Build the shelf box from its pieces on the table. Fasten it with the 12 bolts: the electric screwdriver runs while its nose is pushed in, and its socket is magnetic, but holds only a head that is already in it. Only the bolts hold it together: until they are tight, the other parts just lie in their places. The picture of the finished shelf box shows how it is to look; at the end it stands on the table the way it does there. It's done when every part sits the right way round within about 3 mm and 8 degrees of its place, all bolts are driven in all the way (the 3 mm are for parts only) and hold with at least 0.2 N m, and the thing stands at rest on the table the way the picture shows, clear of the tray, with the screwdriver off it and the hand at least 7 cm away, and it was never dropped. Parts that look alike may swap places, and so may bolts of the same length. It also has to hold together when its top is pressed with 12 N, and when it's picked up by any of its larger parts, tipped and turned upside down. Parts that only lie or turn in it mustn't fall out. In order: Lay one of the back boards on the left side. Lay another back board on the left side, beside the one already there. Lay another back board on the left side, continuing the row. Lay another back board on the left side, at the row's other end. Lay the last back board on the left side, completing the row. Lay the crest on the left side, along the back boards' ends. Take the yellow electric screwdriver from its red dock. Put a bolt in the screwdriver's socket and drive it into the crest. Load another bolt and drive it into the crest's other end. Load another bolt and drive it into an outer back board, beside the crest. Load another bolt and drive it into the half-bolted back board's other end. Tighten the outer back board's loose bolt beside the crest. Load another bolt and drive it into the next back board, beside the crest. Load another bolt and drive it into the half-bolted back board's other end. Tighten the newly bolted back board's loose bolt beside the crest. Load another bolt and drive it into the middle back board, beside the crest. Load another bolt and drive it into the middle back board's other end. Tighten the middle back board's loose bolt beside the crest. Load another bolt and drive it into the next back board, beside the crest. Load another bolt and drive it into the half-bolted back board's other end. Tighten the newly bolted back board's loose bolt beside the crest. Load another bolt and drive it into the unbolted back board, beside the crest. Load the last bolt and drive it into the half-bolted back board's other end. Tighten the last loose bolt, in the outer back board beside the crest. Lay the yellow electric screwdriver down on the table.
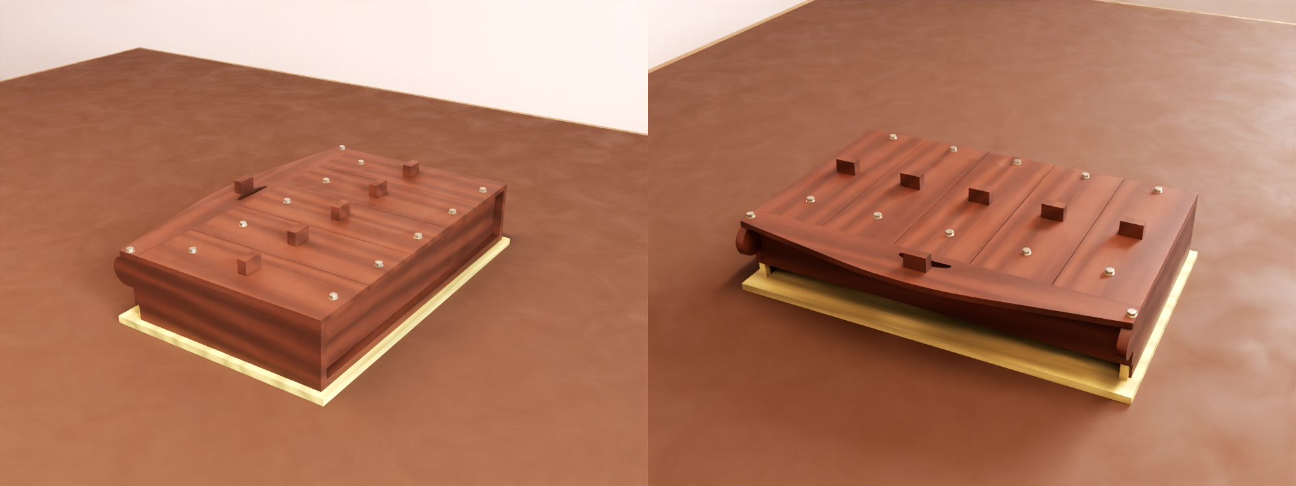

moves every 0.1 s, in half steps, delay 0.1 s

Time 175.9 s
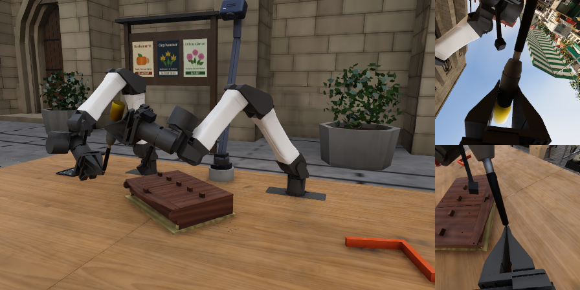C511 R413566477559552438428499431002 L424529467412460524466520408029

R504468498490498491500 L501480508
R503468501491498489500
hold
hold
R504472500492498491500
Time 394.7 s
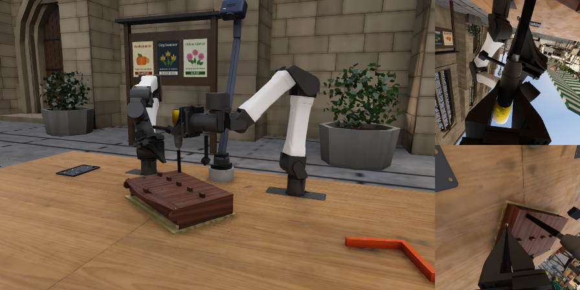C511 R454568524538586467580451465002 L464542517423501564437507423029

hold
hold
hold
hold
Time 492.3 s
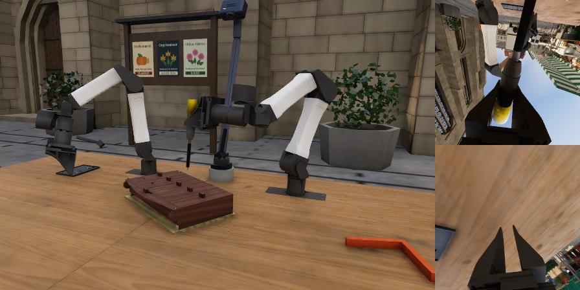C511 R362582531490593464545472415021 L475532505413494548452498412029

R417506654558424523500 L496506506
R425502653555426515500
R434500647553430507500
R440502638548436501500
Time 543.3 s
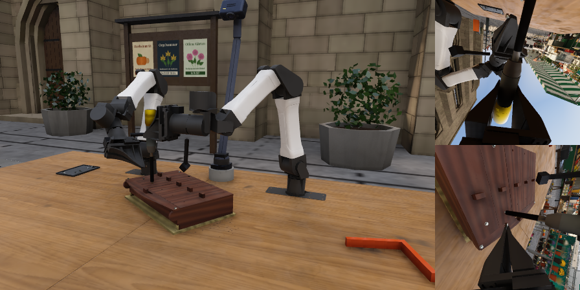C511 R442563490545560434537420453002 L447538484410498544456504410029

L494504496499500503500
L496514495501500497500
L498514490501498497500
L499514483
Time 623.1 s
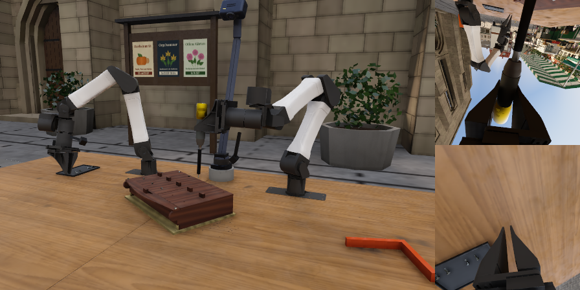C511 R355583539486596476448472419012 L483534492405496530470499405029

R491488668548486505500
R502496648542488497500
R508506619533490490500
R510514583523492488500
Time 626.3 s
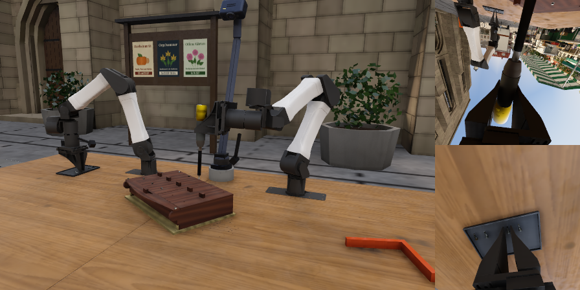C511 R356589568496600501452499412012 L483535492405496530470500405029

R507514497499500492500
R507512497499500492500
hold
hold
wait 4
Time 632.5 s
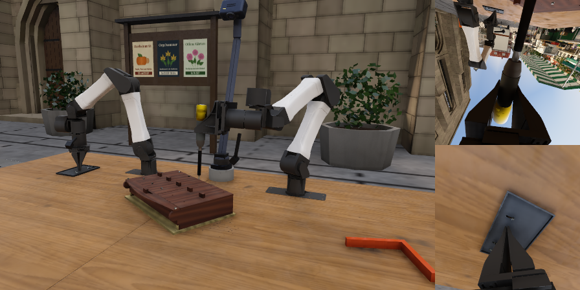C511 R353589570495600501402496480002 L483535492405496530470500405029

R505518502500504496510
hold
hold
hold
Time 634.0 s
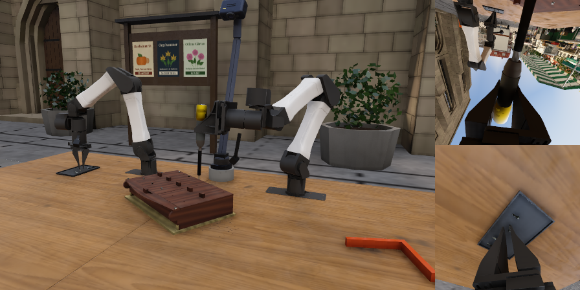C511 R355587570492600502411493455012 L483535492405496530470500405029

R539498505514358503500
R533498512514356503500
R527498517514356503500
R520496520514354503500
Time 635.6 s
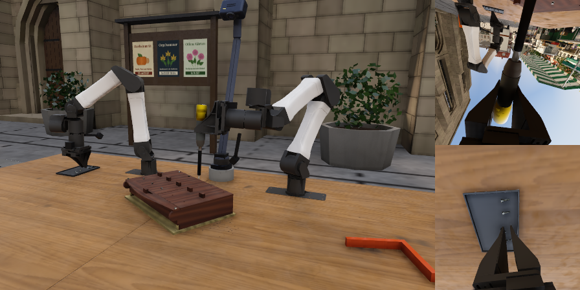C511 R357587572491600500597508477012 L483535492405496530470500405029

R479510477506410499500
R489518479505436496500
R495518485502462495500
hold
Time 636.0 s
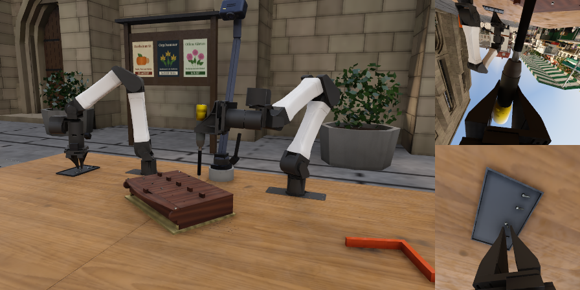C511 R355587570493600500599507515012 L483535492405496530470500405029

R499514494
hold
hold
R502512495
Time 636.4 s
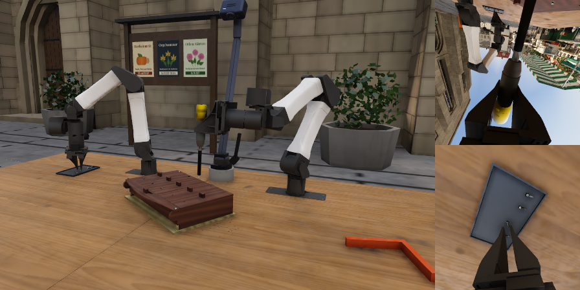C511 R354588569493600500598507520012 L483535492405496530470500405029

hold
hold
hold
hold
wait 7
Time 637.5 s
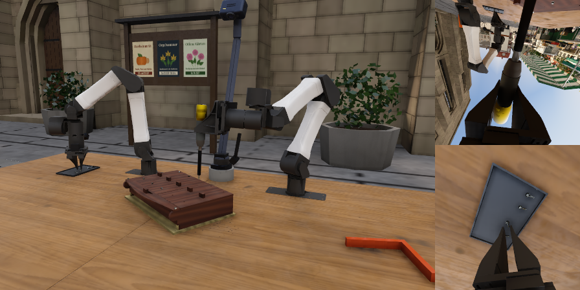C511 R354588569493600500598507520012 L483535492405496530470500405029

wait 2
R498512496499498498500
R494512501500500500500
R492514501
R492516501501502497500
R494516501
R496516500500500496500
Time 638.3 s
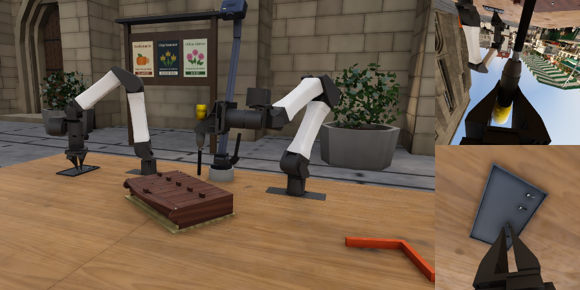C511 R354588570493600500598506520012 L483535492405496530470500405029

R496514500
hold
R493510499
R493508499500500500500
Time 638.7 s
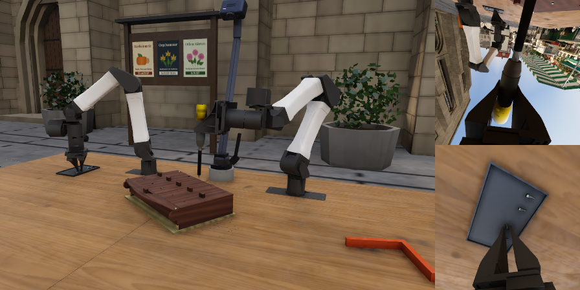C511 R355590570496600500598504520012 L483535492405496530470500405029

hold
hold
hold
hold
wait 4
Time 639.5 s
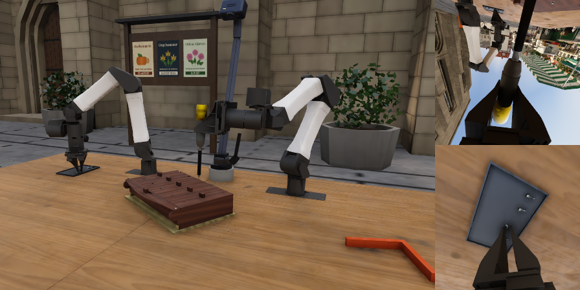C511 R355590570496600500598504520012 L483535492405496530470500405029

hold
hold
hold
hold
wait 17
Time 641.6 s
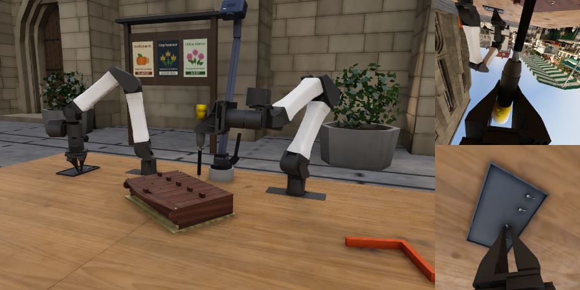C511 R355590570496600500598504520012 L483535492405496530470500405029

hold
hold
hold
hold
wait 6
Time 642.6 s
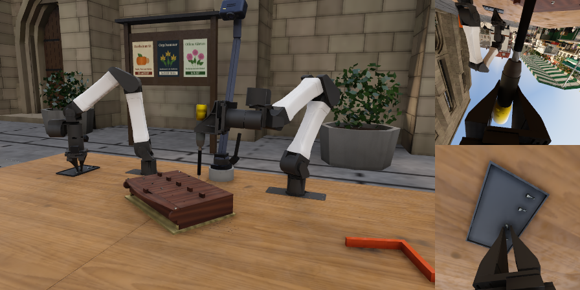C511 R355590570496600500598504520012 L483535492405496530470500405029

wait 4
R494508501500500500497
hold
R496508500500500500497
hold
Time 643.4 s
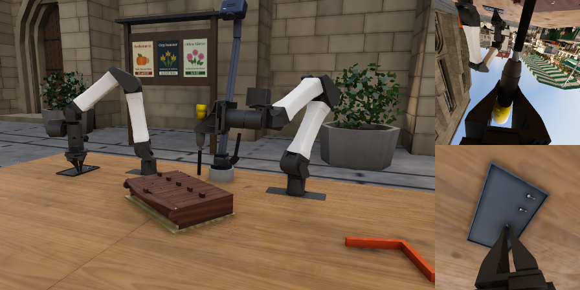C511 R355590570496600500598504520002 L483535492405496530470500405029

R495506498500500500497
hold
R493500499501500502500
R488488499499502507507
R485474496497502512500
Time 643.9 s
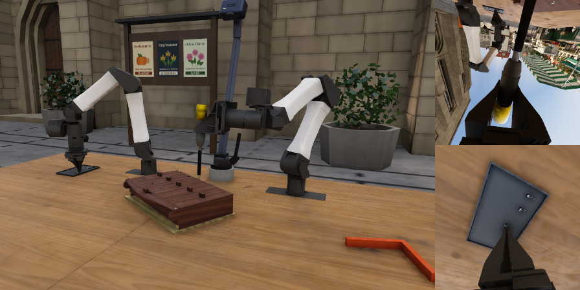C511 R355590570496600500598504520001 L483535492405496530470500405029

R488468488494506516500
R492460473489512520500
R496454447483520525500
R504456420474524525500
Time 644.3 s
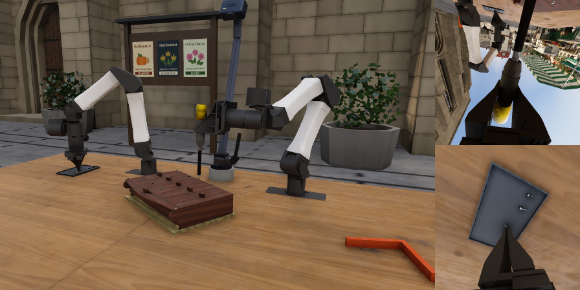C511 R354588569493600499598507519002 L483535492405496530470500405029

R516468392467528519500
R530478375460530513500
R543484363455532507500
R557486355451534502500
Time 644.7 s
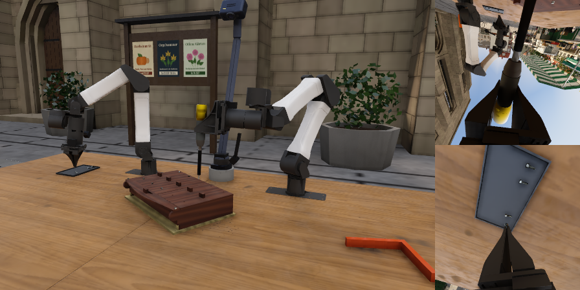C511 R355582558482598490598519510002 L483535492405496530470500405029

R566484351448532497500
R573482352448530492500
R580480360449528488500
R588478367451526482500
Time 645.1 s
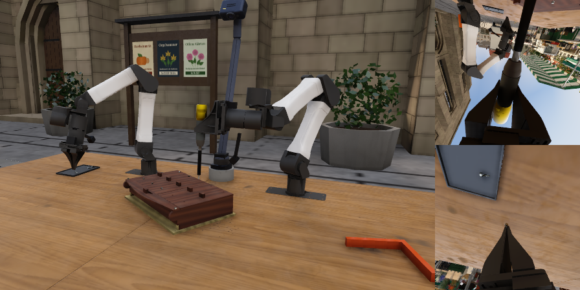C511 R363580538481594473598519498002 L483535492405496530470500405029

R599476373453526477500
R610474377452524471500
R618472385454522465500
R626470394456520460500
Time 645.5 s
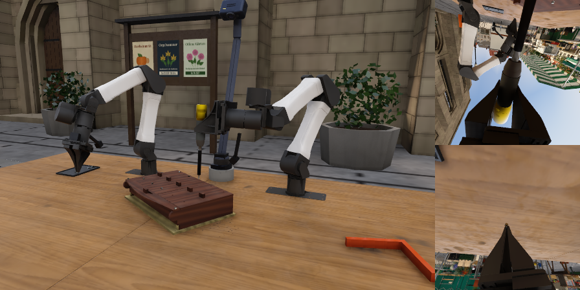C511 R376577520485589456599511488002 L483535492405496530470500405029

R635468404459516457500
R642464411461514451500
R649460422464512448500
R656458432468508442500
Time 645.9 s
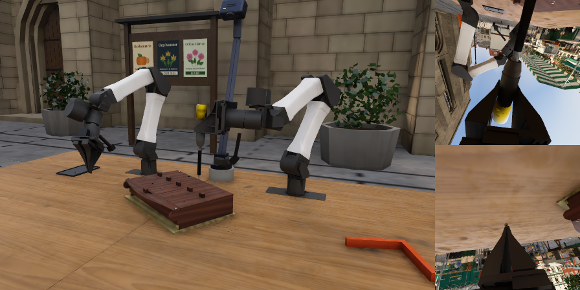C511 R393573506497581442598492484002 L483535492405496530470500405029

R654456443472506440500
R655456454477504438500
R657456464484502435500
R659454469490498432500
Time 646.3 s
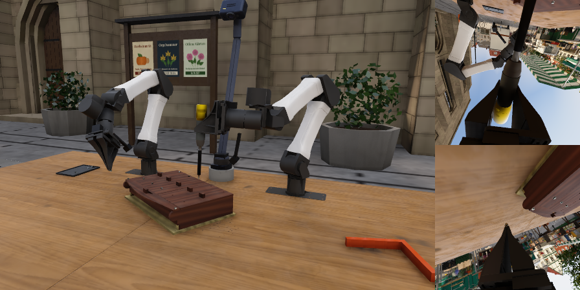C511 R414568498514572432594468486002 L483535492405496530470500405029

R659452465498494431500
R657450460506490430500
R655458460518486431500
R654468463529486433500
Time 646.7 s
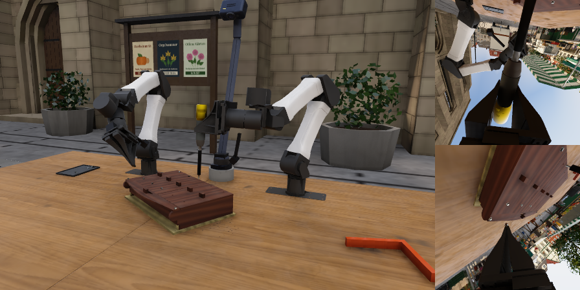C511 R436563494536563432582444491002 L483535492405496530470500405029

R657470468535484436500
R658470477538484442500
R645476487537482449500
R625482496534484459500
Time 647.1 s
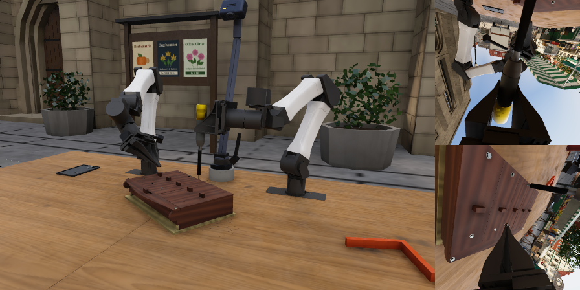C511 R458562492559561447565425487002 L483535492405496530470500405029

R592486497527488471500
R566486497517490479500
hold
R522482490
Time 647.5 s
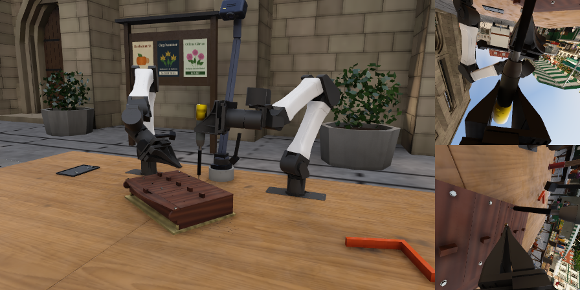C511 R473563493571559463556420478002 L483535492405496530470500405029

hold
R510484489
R510484489496498495500
hold
hold
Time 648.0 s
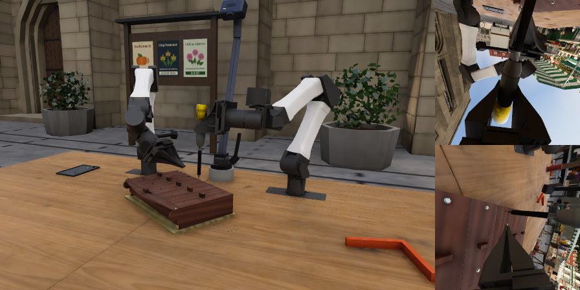C511 R475563493573559464554419477002 L483535492405496530470500405029

hold
hold
hold
hold
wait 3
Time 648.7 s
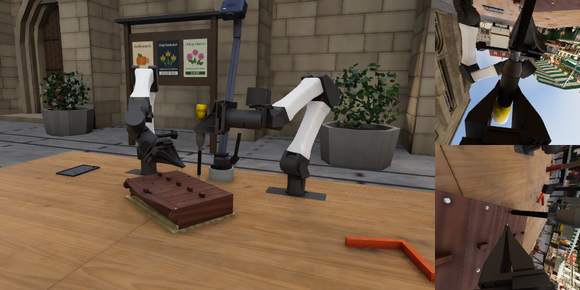C511 R475563493573559464554419477002 L483535492405496530470500405029

hold
hold
hold
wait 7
R509486490
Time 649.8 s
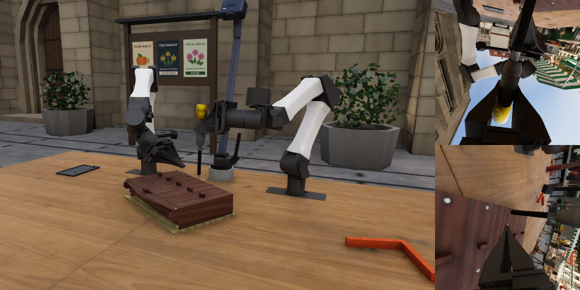C511 R475563493573559464554419477002 L483535492405496530470500405029

R503490492497498497500 L498464495490500513500
R499494498497500499500 L497474493493500510500
R497496499498500501500 L495478489494500507500
L493482488
L493484488494500507500
L493482488494500507500
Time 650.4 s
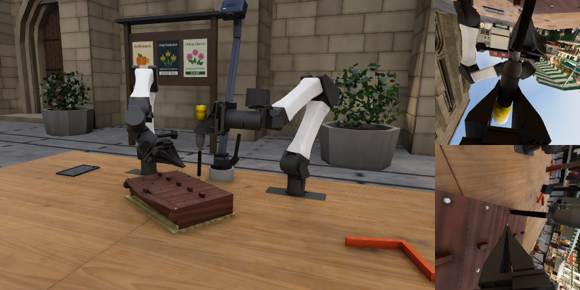C511 R474563493573559464554419477002 L483536492405497530470501405029

hold
hold
hold
hold
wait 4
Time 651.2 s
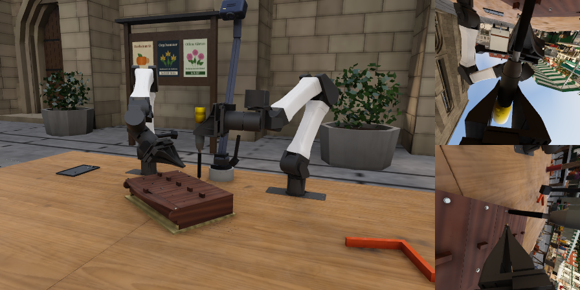C511 R474563493573559464554419477002 L483537491405498530470502405029

hold
hold
hold
hold
hold
hold
hold
hold
hold
hold
L496474491
L498476490
L498476490493498510500
hold
L498476490
L498476490
hold
hold
L498476495
L495476498493500510500
L494474501
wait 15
L496472495
L495470493491500510500
hold
hold
L493470494
hold
L493470494
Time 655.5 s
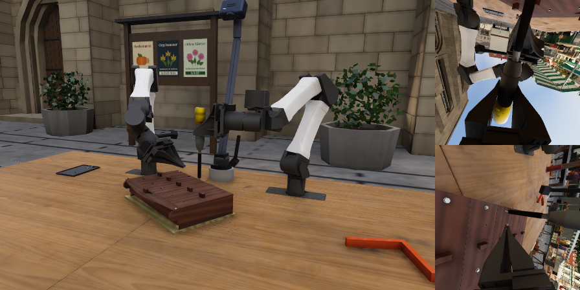C511 R474563493573559464554419477002 L483537491405498530470502405029

hold
L494468496
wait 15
L493472494491500510500
L495474493493500510500
L493476494
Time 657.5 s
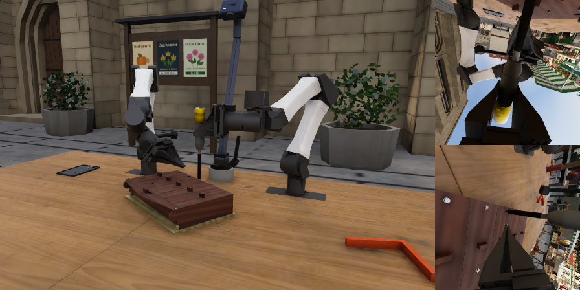C511 R474563493573559464554419477002 L483538491405498530470503405029

L493478494493500510500
L494480496494500507500
L496484495496500506500
L497494497499500503500
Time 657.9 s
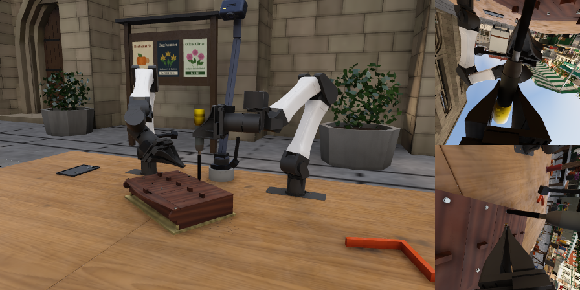C511 R474563493573559464554419477002 L482538491405499530470504405029

L497504499502500499500
L496504502
L493500505
hold
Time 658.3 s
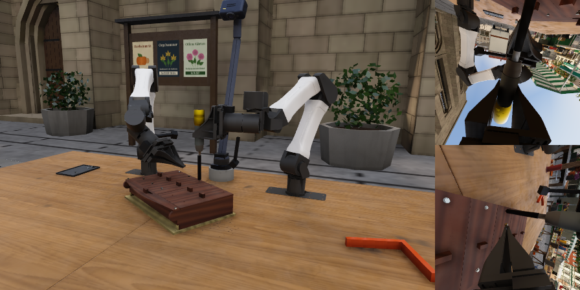C511 R474563493573559464554419477002 L482539491405499530470504405029

L493498503
L493498503
hold
hold
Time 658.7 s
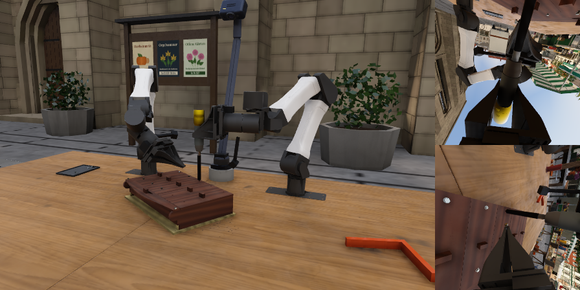C511 R474563493573559464554419477002 L482539491405499530470504405029

hold
hold
hold
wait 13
L495500502
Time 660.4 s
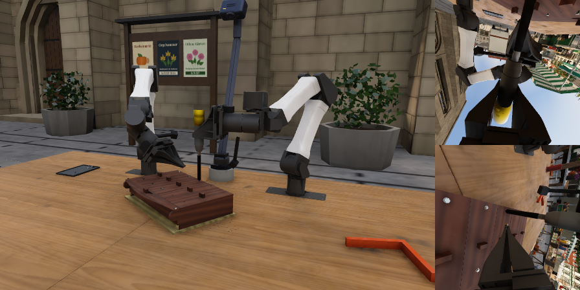C511 R474563493573559464554419477002 L482539491405499530470504405029

L497504499501498497500
L500518496504498494500
L508550499513498481500
L515584504523498468500
L521610513532498458500
L526628519537500451500
L527628521539500450500
hold
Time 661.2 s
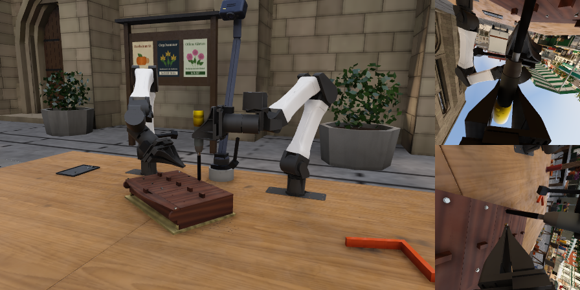C511 R474563493573559464554419477002 L482540491404501529471505405029

L529622522537500451500
L529622522
hold
hold
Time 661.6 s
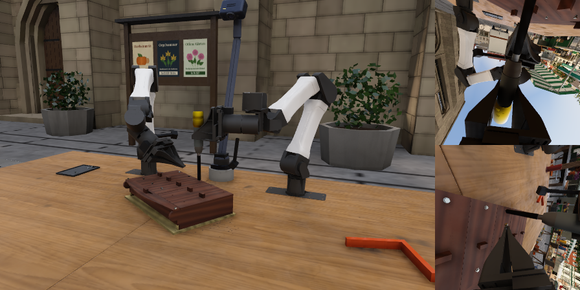C511 R474563493573559464554419477002 L482541490404501529471506405029

hold
L529622522
hold
hold
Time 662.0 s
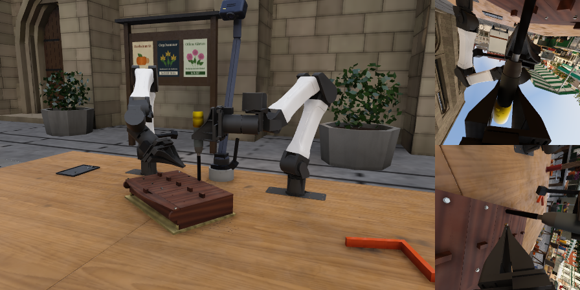C511 R474563493573559464554419477002 L482541490404502529471506405029

hold
L529622522
hold
hold
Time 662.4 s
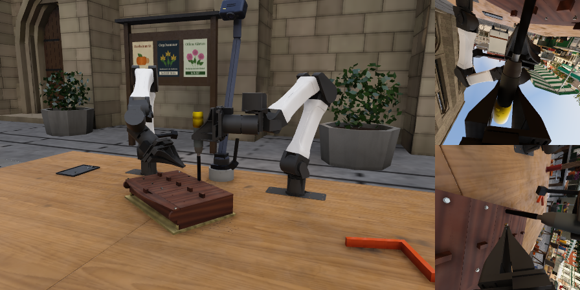C511 R474563493573559464554419477002 L482541490404502530471506405029

hold
L529622522
L529622522537500451500
R500498500
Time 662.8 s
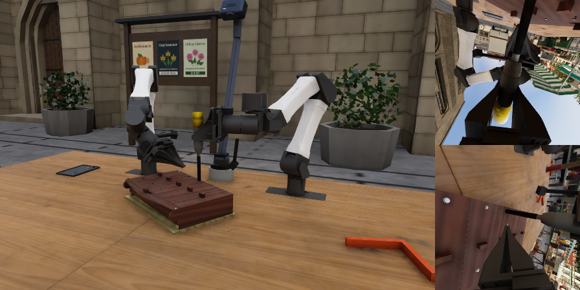C511 R474563493573559464554419477002 L482541490404502530471507405029

L529622522
hold
hold
L529620522
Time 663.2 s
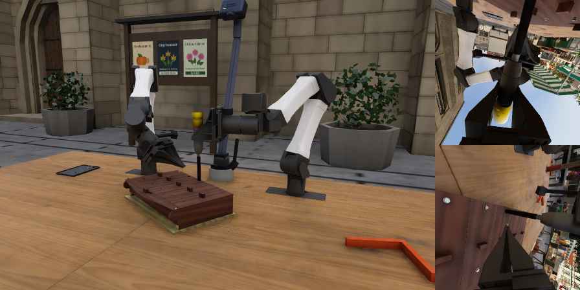C511 R475563493573559464554419477002 L481542490404502529471507405029

L529622522
hold
hold
hold
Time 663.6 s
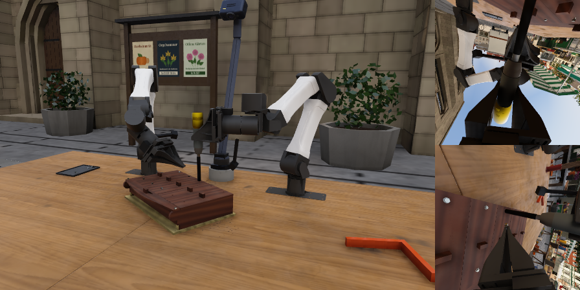C511 R475563493573559464554419477002 L481542490404502529471507405029

hold
hold
hold
R500498500500500500500
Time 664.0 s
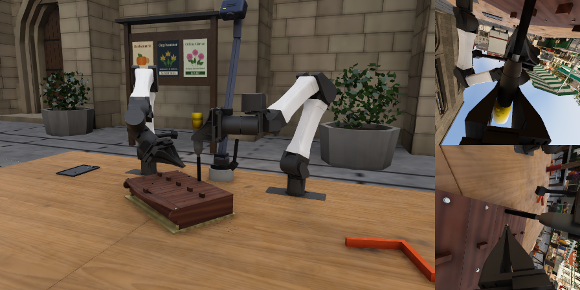C511 R475563493573559464554419477002 L481542490404502529471507405029

hold
L530620524536500452500
hold
hold
